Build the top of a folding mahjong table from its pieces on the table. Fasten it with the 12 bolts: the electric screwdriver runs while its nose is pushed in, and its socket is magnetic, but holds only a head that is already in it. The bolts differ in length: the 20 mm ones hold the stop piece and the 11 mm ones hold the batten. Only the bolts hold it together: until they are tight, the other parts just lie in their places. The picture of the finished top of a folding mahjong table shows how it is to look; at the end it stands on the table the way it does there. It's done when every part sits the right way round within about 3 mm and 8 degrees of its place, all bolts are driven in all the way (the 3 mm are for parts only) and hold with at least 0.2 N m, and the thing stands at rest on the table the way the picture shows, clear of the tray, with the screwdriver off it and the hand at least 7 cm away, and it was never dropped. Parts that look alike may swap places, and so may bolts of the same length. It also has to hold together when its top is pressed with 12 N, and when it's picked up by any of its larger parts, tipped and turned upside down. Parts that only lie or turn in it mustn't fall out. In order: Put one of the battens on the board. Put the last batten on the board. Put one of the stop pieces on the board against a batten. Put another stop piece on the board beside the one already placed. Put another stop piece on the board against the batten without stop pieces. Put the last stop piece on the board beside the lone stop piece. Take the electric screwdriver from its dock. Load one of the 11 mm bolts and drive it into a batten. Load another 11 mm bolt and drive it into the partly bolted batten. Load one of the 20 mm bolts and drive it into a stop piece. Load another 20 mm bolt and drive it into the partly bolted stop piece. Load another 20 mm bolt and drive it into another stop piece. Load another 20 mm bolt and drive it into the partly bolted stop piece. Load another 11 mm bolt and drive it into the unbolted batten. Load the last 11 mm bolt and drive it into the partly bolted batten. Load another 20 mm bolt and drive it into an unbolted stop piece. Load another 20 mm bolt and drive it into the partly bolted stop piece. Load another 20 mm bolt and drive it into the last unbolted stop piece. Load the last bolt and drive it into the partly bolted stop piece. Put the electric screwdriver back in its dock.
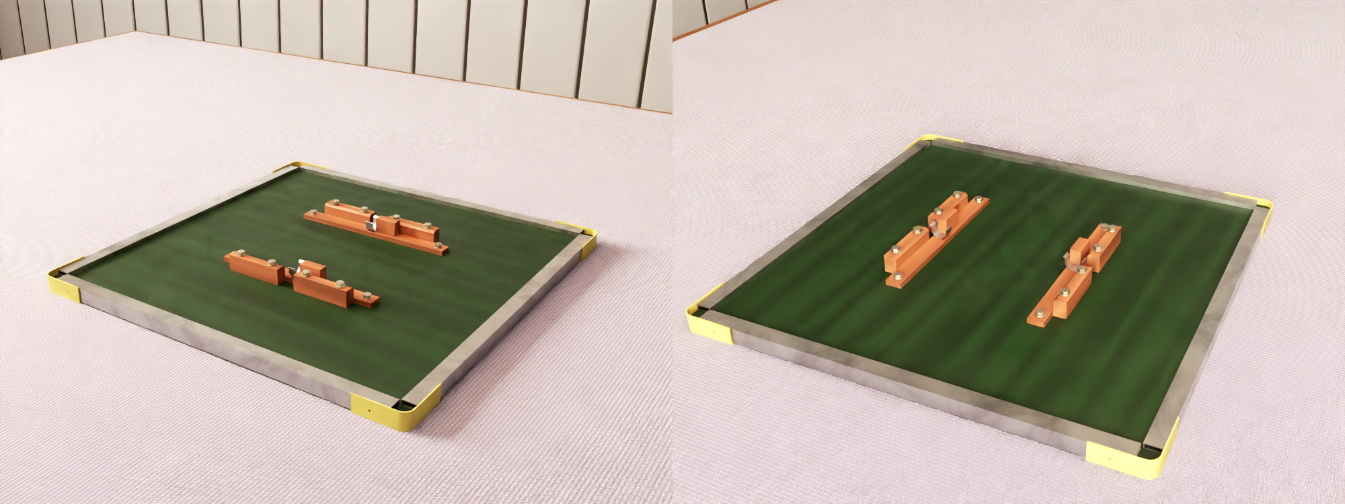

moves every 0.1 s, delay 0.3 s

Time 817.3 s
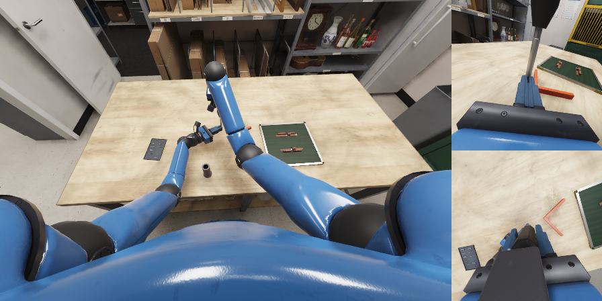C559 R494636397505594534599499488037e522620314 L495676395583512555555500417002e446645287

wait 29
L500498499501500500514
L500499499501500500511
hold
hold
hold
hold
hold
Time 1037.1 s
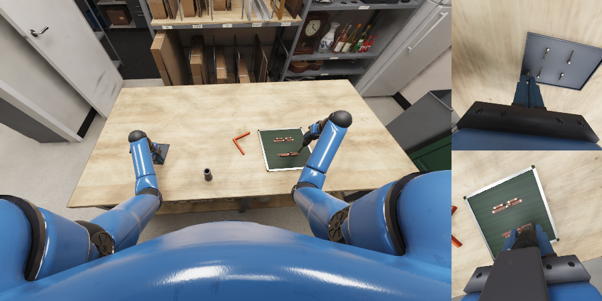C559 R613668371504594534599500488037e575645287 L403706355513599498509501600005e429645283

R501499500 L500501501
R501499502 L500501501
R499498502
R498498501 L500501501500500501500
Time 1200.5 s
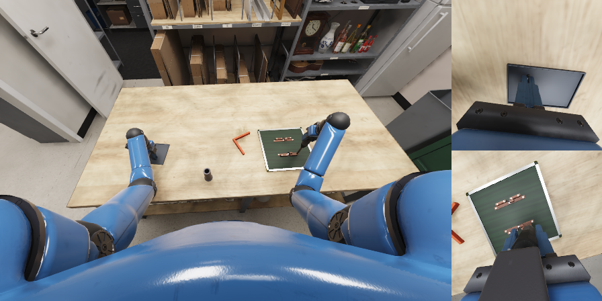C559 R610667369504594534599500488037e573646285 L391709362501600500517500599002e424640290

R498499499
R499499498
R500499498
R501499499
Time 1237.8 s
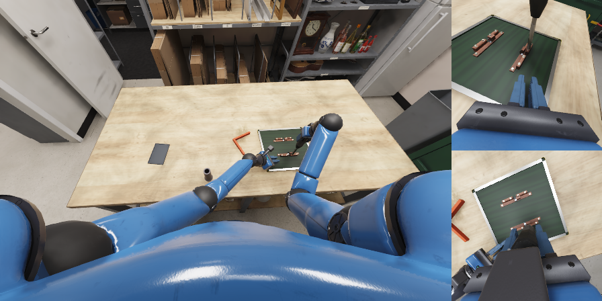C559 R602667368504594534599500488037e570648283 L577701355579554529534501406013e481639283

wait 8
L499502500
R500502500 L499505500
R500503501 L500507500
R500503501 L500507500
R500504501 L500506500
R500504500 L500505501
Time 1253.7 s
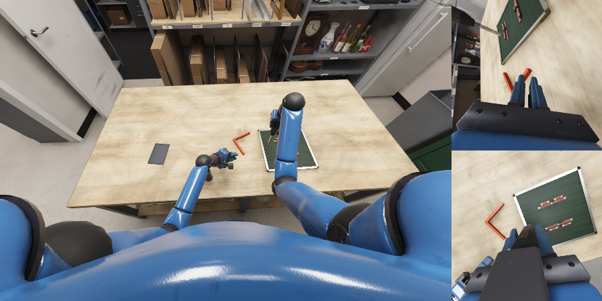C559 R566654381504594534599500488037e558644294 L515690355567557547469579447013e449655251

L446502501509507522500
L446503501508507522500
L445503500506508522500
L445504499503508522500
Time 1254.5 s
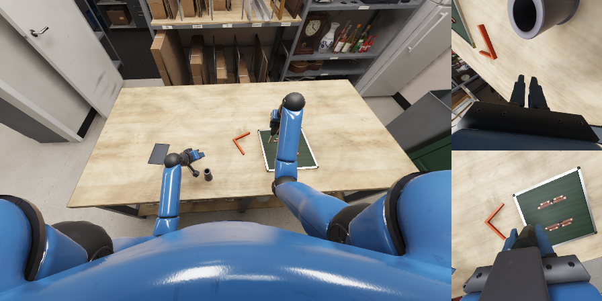C559 R565654381504594534599500488037e558644294 L467689356537575555416553486013e446656245

L446503498496509519500
L451502498495509516500
L458501498494508514500
L470501499496506510500
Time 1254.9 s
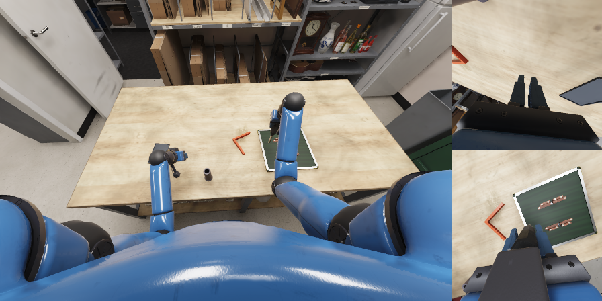C559 R565654381504594534599500488037e558644294 L440691356518584551402522500013e445656249

L482501499497504506500
L491500499
hold
hold
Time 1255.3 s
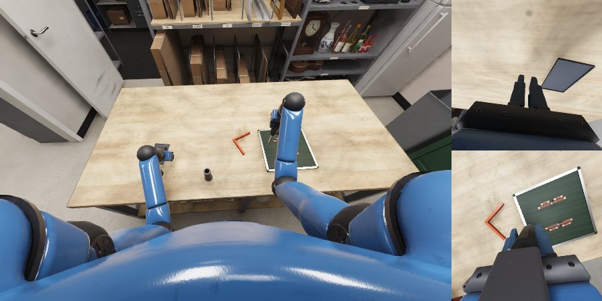C559 R566654381504594534599500488037e558644294 L422692355507590543401502511013e442655255

hold
hold
hold
hold
hold
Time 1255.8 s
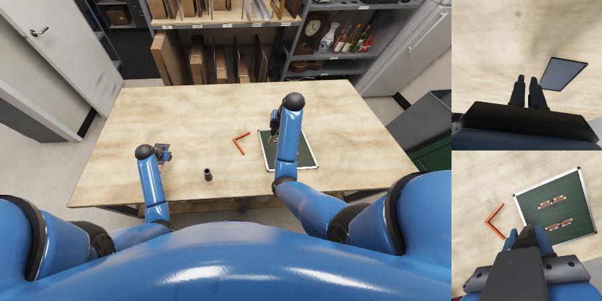C559 R565654381504594534599500488037e558644294 L420692355505591542401500512013e442655256

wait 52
L499498500
R500493499e500494499 L499494500e500493500
R500485499e500486499 L500487499e500486500
R500479499e500479499 L500480499e500479499
R500474499e500475499 L500475499e500475500
R500470499e500471499 L500471499e500470500
R499469499e500468498 L500470500e500467500
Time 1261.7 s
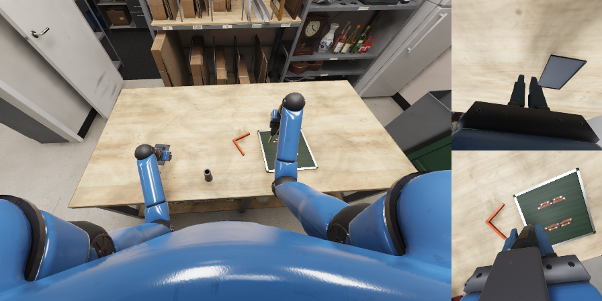C559 R566654381504594534599500488037e558644294 L420692355505591542401500512013e442655256

R499470500e500466497 L500471500e500465499
R500472500e500466496 L500474500e501464498
R500477499e500470494 L500479500e501466498
R500485499e499476493 L500485499e501472498
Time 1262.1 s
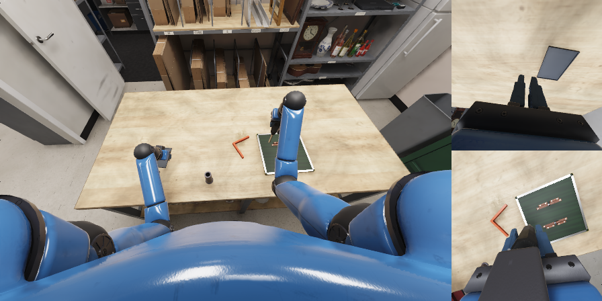C559 R565652381504594534599500488037e558643295 L420690355505591542401500512013e442655257

R500493499e499484494 L500493499e501481497
hold
hold
hold
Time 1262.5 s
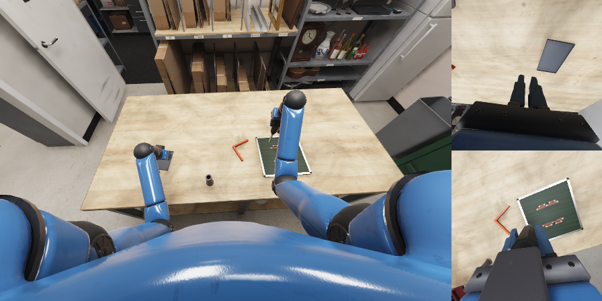C559 R565653381504594534599500488037e558643295 L420690355505591541401500512013e442655256

hold
hold
hold
hold
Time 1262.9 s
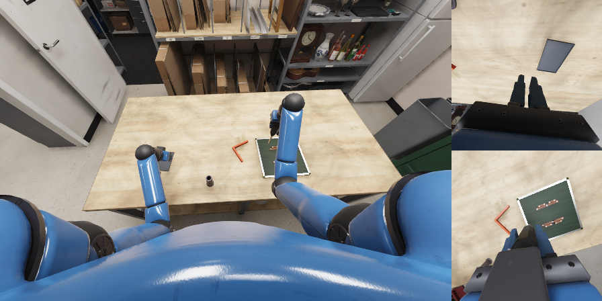C559 R565655381504594534599500488037e558644294 L420693355505591542401500512013e442655256

hold
hold
hold
hold
hold
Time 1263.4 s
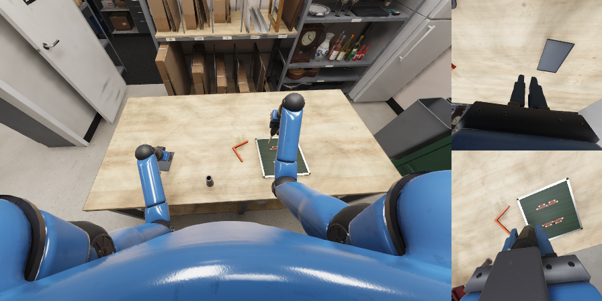C559 R565655381504594534599500488037e558644294 L420692355505591542401500512013e442655256

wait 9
R497498498
R492499496501499500500
R484501492501498500500
R474503486502497500500
R465503482502496500500
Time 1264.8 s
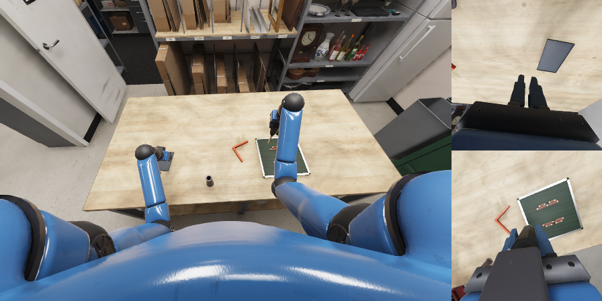C559 R565655380504594534599500488037e557644294 L420692355505591542401500512013e442655256

R458505479502495500500
R455506478502494501500
R454506477501493501500
R455506477500492501500
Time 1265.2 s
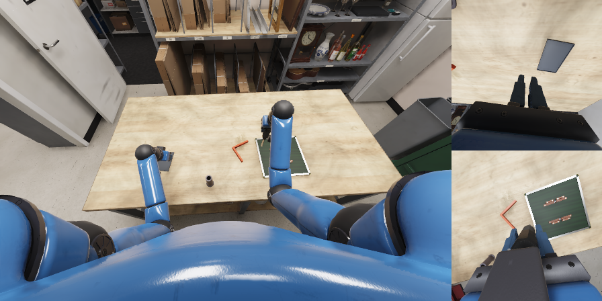C559 R552657374503593537600500494037e553647287 L420692355505591541401500512013e442655256

R455506477500492501500
R455506477500492501500
R455506477500492501500
R455506477499492500500
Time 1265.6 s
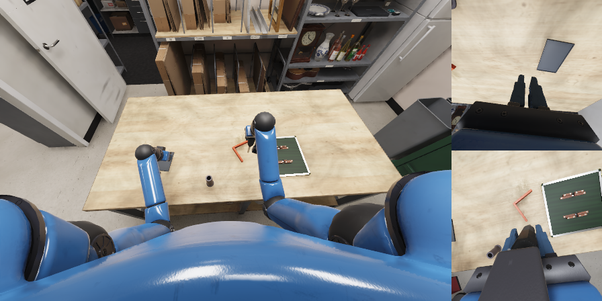C559 R531660364498592538600501505037e548651278 L420692355505591542401500512013e442655256

R455506477499491500500
R455507476499491500500
R455508476499491500500
R455507476498492500500
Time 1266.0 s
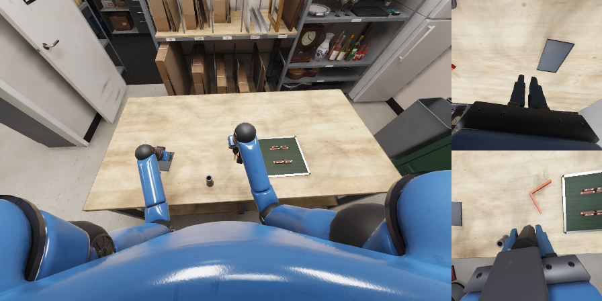C559 R511664354493593537599501517037e544653271 L420692355505591542401500512013e442655256

R455506477498492500500
R458505478498492500500
R463505481499493500500
R471503485499494500500
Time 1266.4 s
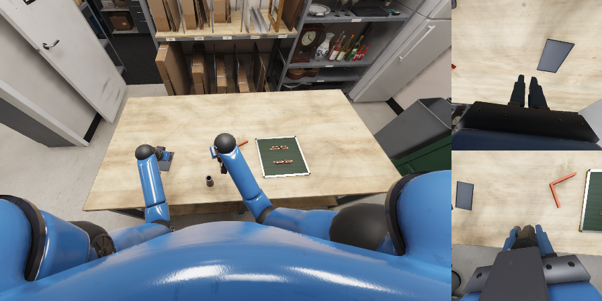C559 R491667344489593534596501530037e540653268 L420692355505591542401500512013e442655256

R481501490
R491500494499499500500
R497499497500499499500
hold
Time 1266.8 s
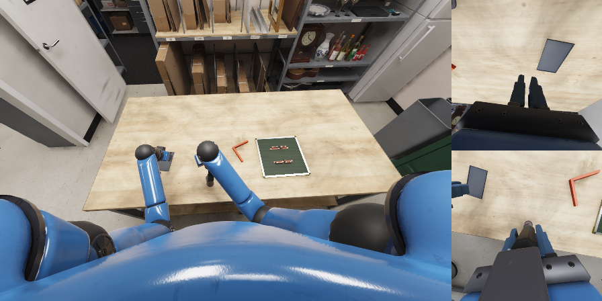C559 R477670337486594532592501538037e536652268 L420692355505591542401500512013e442655256

hold
hold
hold
hold
hold
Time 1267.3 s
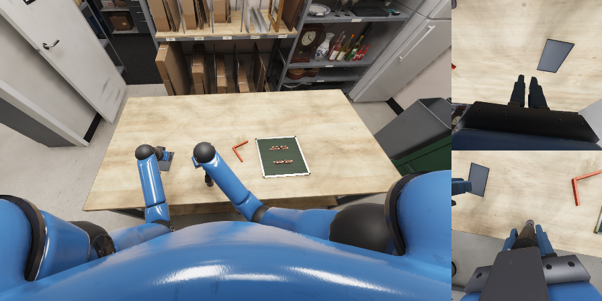C559 R474670335487594531592500540037e534652268 L420692355505591542401500512013e442655256

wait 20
R500501499
R501504497
R501508496
R501512495
R501514496
R501514498
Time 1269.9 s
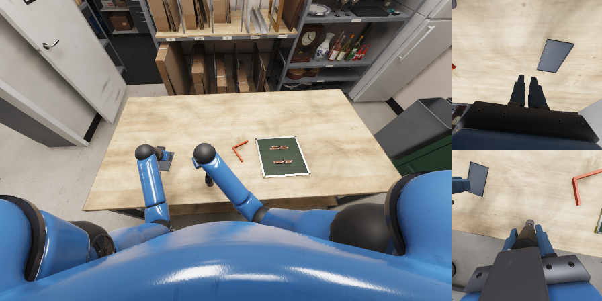C559 R474672334487594531592500540037e535652267 L420692355505591542401500512013e442655256

R501516499
R500520499
R500523500
R500526500
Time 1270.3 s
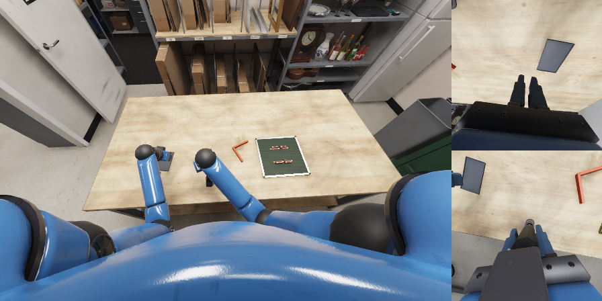C559 R474679333487594531592500540037e537653265 L420692355505591542401500512013e442655256

R500525500
R500522500
R500516499
R500510499
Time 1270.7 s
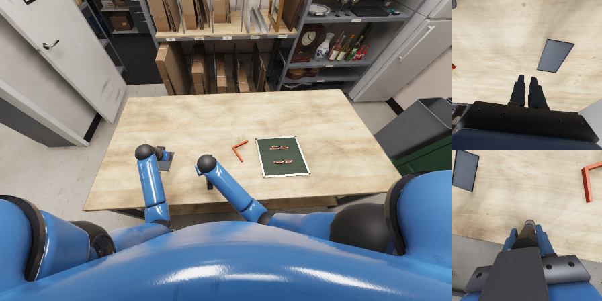C559 R474690333487594531592500540037e540654263 L420692355505591542401500512013e442655256

R500507499
hold
hold
R500508500498500500519
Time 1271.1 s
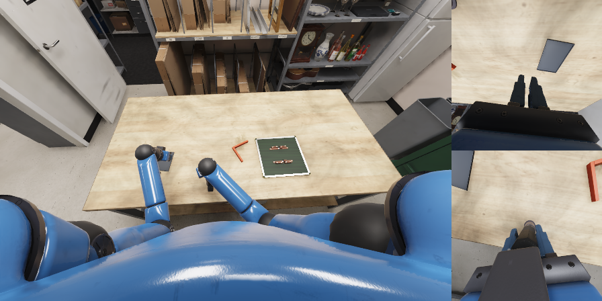C559 R474696334487594532592500540037e540654262 L420692355505591542401500512013e442655257

hold
hold
R500508499
hold
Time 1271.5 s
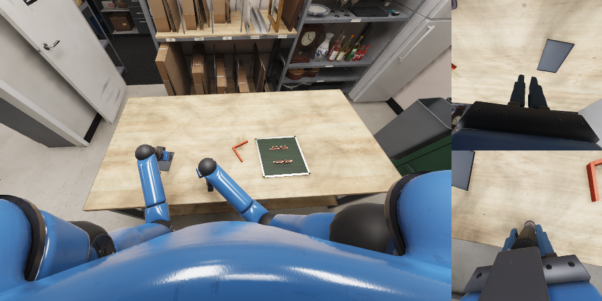C559 R474696334486594532592500539037e540654262 L420692355505591542401500512013e442655257

hold
hold
hold
hold
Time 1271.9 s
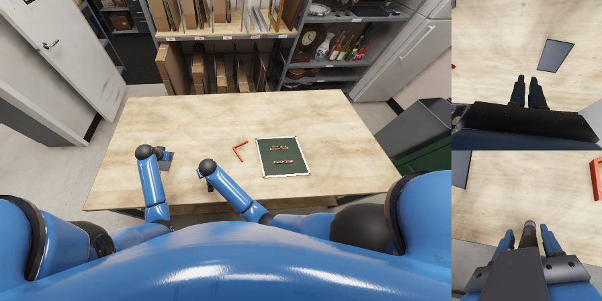C559 R474698333487594531592500540056e541654261 L420692355505591542401500512013e442655256

hold
hold
hold
hold
hold
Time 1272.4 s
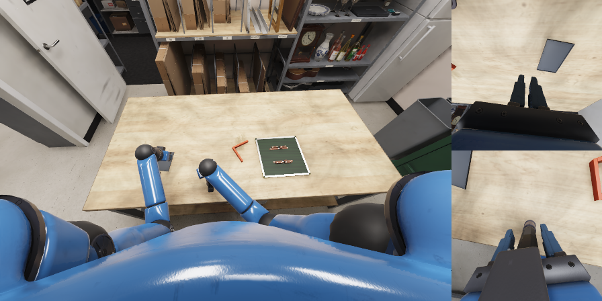C559 R474698333486594531592500540056e541654261 L420692355505591542401500512013e442655256

R501497499
R501495498
R501490497
R502485495
R503480493
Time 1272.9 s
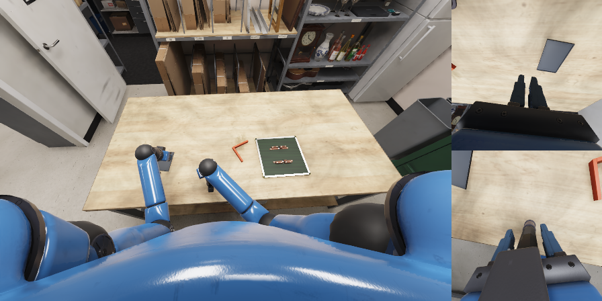C559 R474697333486594531592501540056e541654261 L420692355505591542401500512013e442655256

R504477491
R504477492
R504479493
R502485495
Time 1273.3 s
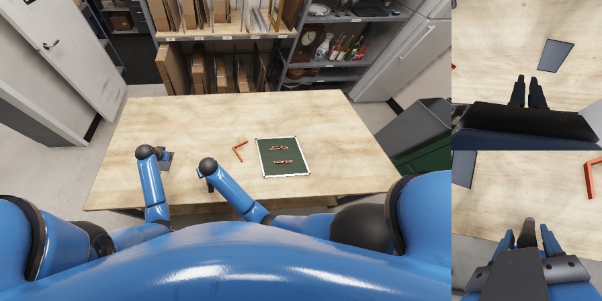C559 R476690331486594531592501540056e542654261 L420692355505591542401500512013e442655256

R501491497
R501495499
hold
hold
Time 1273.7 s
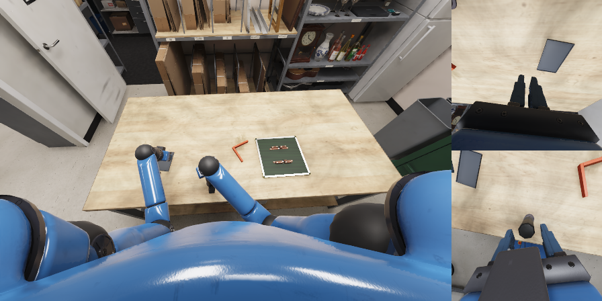C559 R477682328486594531592501540056e542654260 L420692355505591542401500512013e442655256

hold
hold
hold
hold
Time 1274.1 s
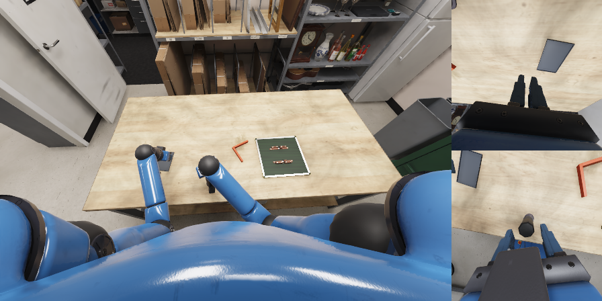C559 R477681328486594531592500540056e542654260 L420692355505591542401500512013e442655256

hold
hold
hold
hold
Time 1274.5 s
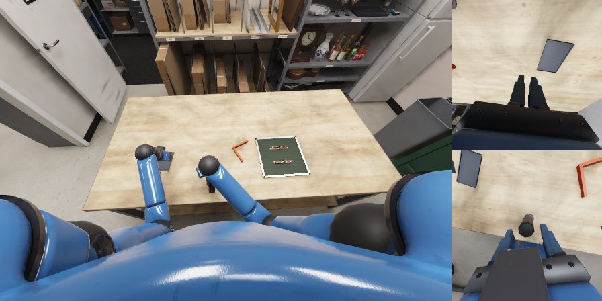C559 R477681328486594531592500540056e542654260 L420692355505591542401500512013e442655256

done
